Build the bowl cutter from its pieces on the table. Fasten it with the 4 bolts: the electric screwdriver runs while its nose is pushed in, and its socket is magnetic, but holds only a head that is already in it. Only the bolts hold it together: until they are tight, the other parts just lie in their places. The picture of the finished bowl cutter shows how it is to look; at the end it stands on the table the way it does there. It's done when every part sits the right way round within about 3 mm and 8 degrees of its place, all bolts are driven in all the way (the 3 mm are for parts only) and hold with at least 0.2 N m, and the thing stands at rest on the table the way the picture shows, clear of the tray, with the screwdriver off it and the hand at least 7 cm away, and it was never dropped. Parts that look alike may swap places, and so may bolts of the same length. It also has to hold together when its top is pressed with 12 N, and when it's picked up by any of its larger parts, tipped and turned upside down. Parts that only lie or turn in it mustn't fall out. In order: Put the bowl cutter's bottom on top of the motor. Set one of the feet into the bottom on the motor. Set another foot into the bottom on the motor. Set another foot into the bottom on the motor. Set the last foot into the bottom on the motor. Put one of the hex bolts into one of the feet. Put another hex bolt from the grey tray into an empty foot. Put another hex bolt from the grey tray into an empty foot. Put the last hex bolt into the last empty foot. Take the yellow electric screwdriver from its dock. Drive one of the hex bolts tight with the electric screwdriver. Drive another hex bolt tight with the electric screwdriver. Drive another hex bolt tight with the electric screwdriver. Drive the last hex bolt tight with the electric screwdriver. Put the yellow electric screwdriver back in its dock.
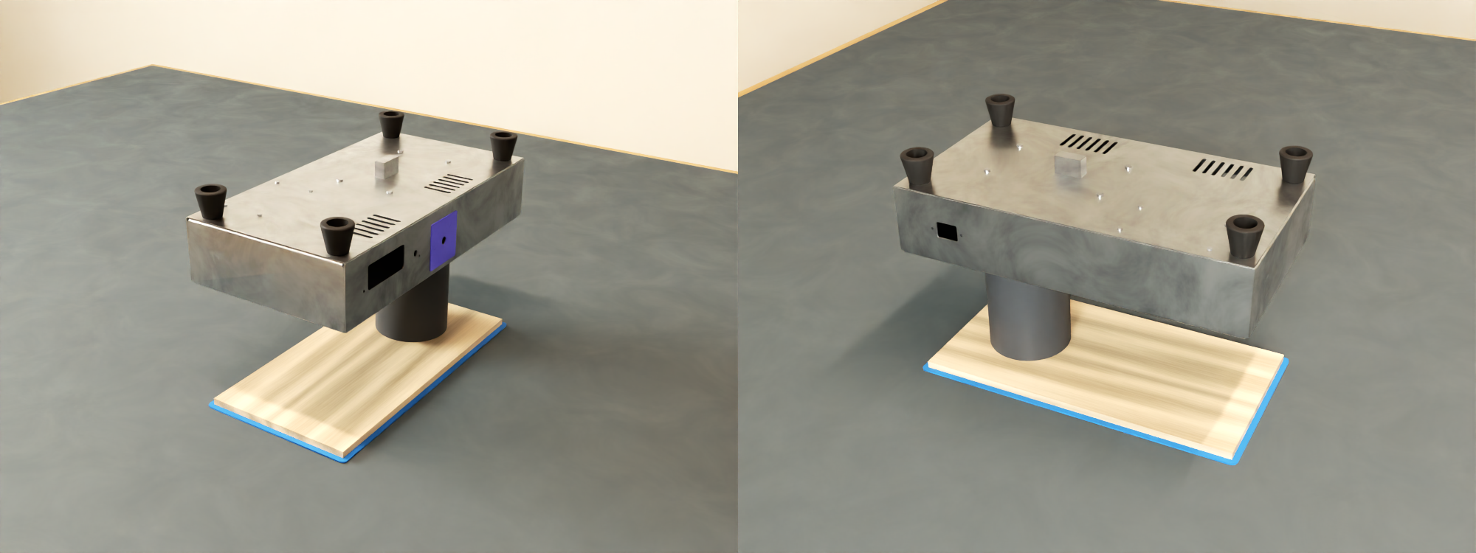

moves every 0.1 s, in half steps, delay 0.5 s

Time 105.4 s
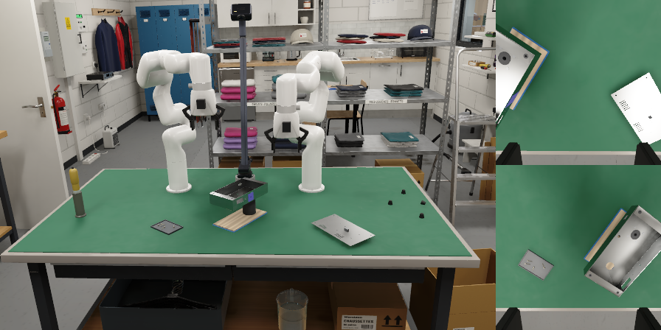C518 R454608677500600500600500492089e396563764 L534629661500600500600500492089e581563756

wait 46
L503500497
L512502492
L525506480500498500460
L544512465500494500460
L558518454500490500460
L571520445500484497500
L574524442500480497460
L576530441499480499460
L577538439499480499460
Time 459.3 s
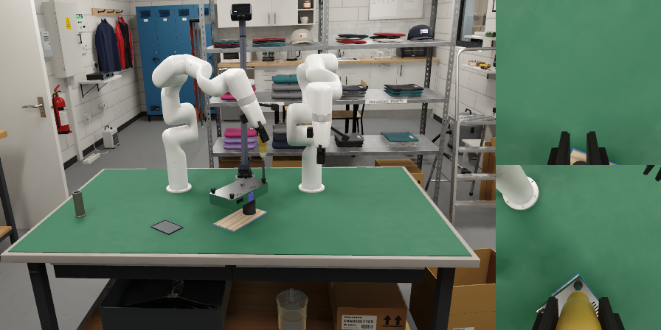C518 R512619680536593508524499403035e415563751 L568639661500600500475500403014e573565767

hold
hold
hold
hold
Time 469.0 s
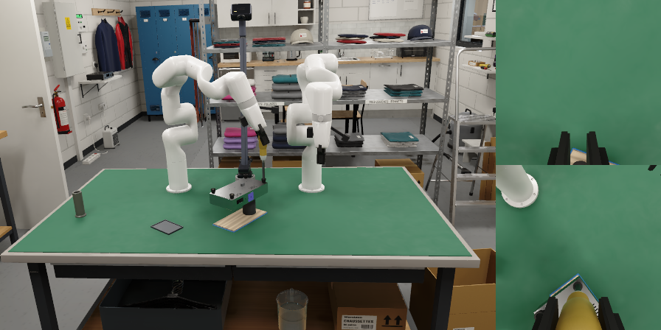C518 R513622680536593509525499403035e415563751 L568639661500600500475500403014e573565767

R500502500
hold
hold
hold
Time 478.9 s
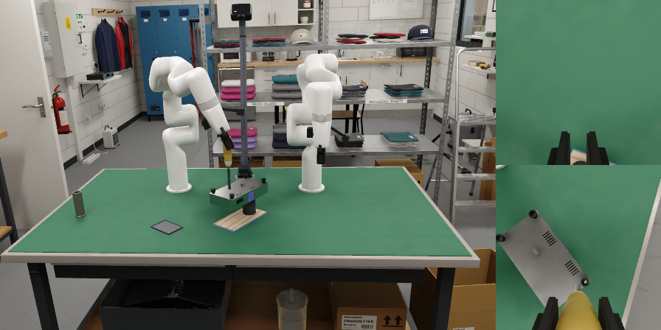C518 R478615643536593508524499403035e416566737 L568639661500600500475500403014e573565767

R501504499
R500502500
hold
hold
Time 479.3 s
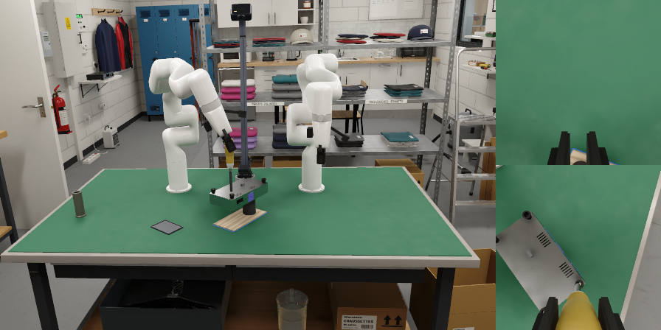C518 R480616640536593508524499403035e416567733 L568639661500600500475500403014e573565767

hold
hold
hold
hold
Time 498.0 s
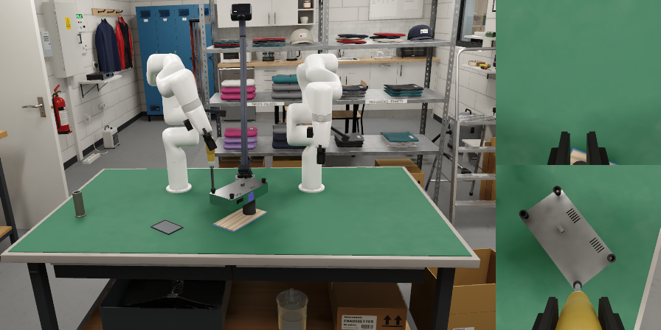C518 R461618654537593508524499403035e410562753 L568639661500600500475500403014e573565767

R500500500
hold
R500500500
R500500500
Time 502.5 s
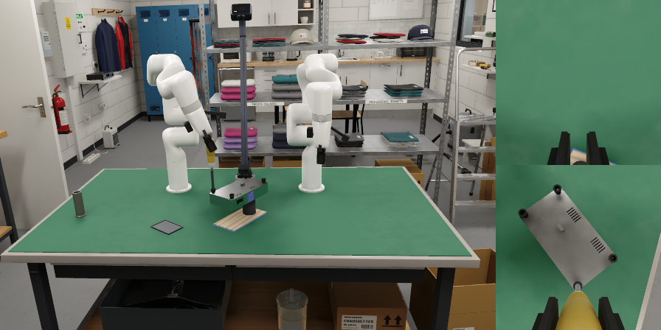C518 R461620655537593508524499403035e410562753 L568639661500600500475500403014e573565767

hold
R500510500
hold
R500510500
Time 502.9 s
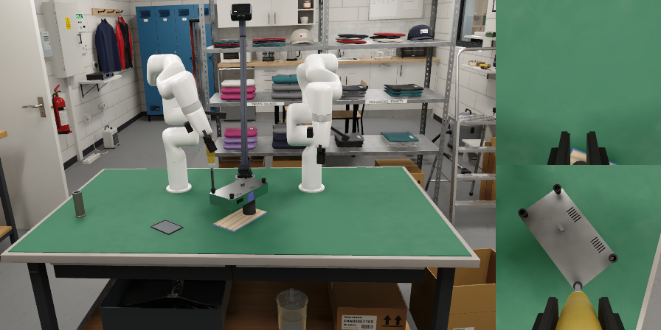C518 R461620655537593508524499403035e410562753 L568639661500600500475500403014e573565767

hold
R500510500
hold
R500510500
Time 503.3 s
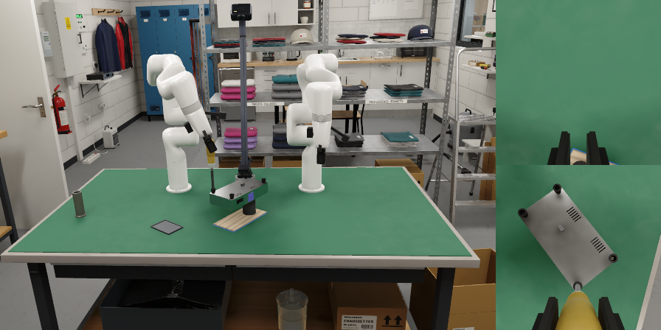C518 R461620655537593508524499403035e410562753 L568639661500600500475500403014e573565767

hold
hold
hold
hold
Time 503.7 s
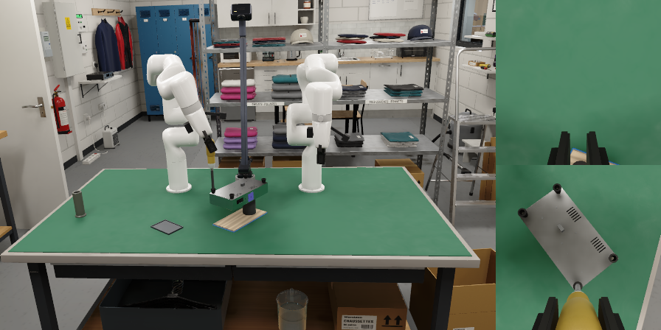C518 R461621655537593508524499403035e410562753 L568639661500600500475500403014e573565767

R500510500
hold
hold
hold
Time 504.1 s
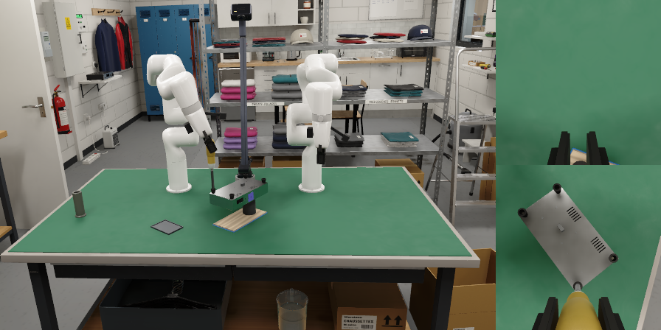C518 R461621655537593508524499403035e410562753 L568639661500600500475500403014e573565767

R500510500
hold
hold
R500510500
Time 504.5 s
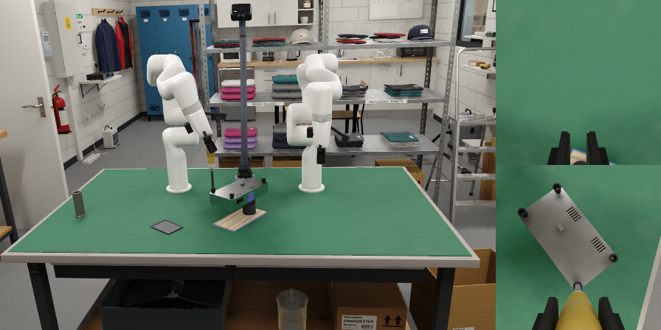C518 R461621655537593508524499403035e410562753 L568639661500600500475500403014e573565767

hold
hold
R500510500
hold
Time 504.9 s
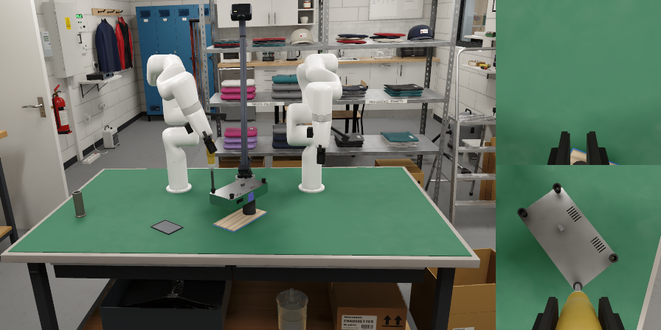C518 R461621655537593508524499403035e410562753 L568639661500600500475500403014e573565767

hold
R500510500
hold
hold
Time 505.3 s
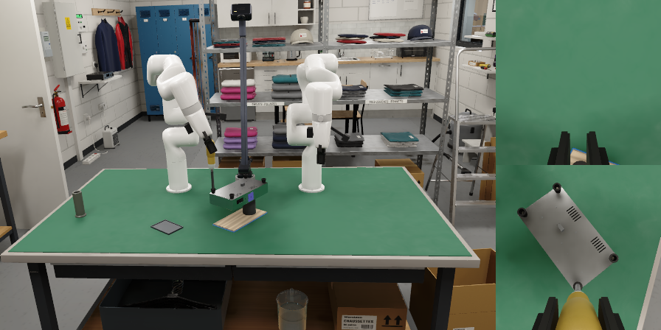C518 R461621655537593508524499403035e410562753 L568639661500600500475500403014e573565767

R500510500
hold
hold
R500510500
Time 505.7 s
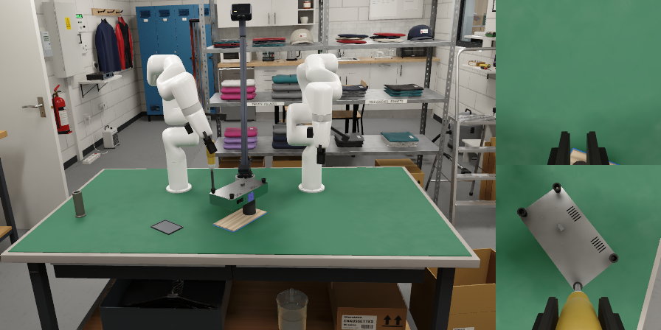C518 R461621655537593508524499403035e410562753 L568639661500600500475500403014e573565767

hold
hold
R499510501
hold
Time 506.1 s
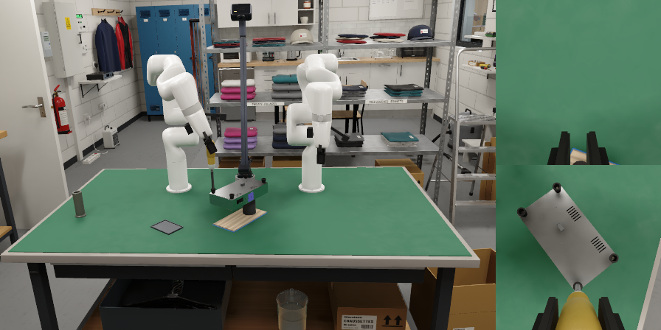C518 R461622655537593508524499403035e410562753 L568639661500600500475500403014e573565767

R500510500
hold
hold
hold
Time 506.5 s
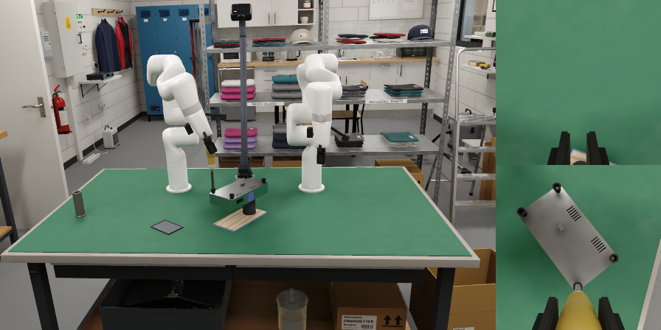C518 R461622655537593508524499403035e410562753 L568639661500600500475500403014e573565767

hold
hold
hold
hold
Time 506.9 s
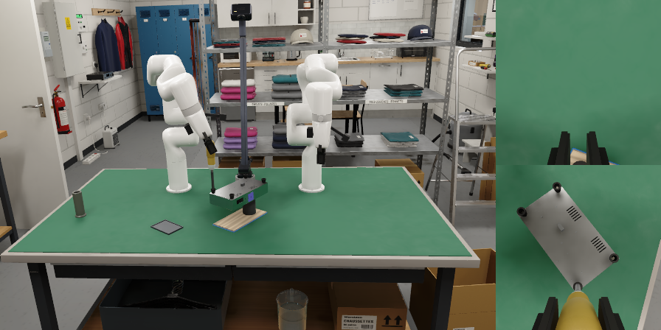C518 R461622655537593508524499403035e410562753 L568639661500600500475500403014e573565767

hold
hold
hold
hold
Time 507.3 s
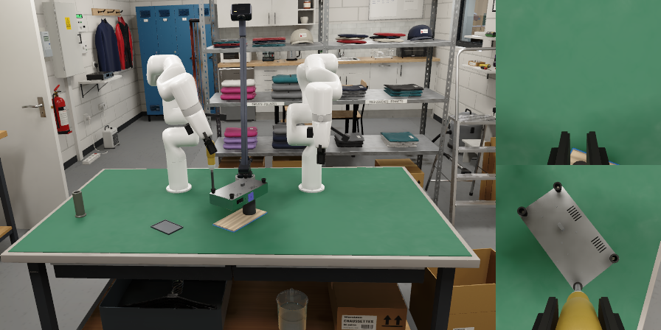C518 R461622655537593508524499403035e410562753 L568639661500600500475500403014e573565767

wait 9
R500506500
R500498500
R499482501
R497462503
R487438504
R463432507501502501500
R432444511501506499500e485498519
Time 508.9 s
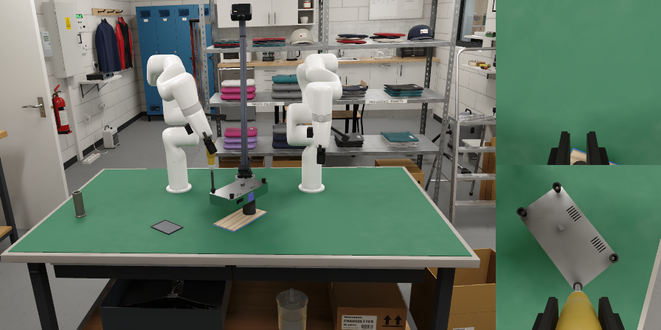C518 R461622655537593508524499403035e410562753 L568639661500600500475500403014e573565767

R413454518500508497500
R403466522500508500500
R399474523500510500500
R392478521500512500500
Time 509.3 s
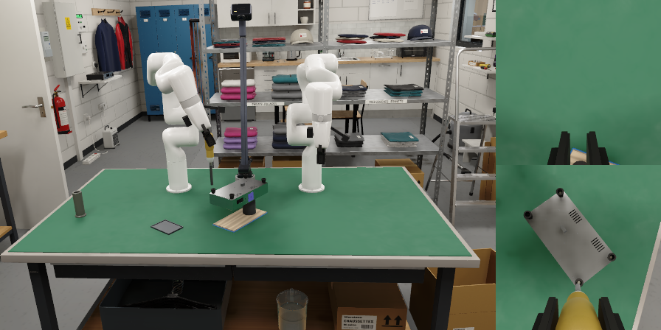C518 R459613656536593508524499403035e410562754 L568639661500600500475500403014e573565767

R396484523501510501500
R394490524501510501500
R392490524500512500500
R394492524500512500500
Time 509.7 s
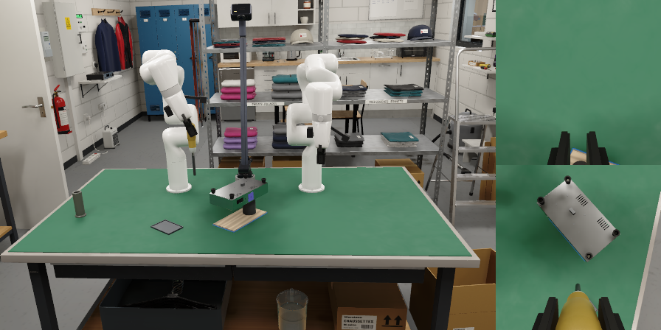C518 R440605660537593506518499402035e407562760 L568639661500600500475500403014e573565767

R399496523500510500500
R396496523501510501500
R393498523501512501500
R397500524500510500500
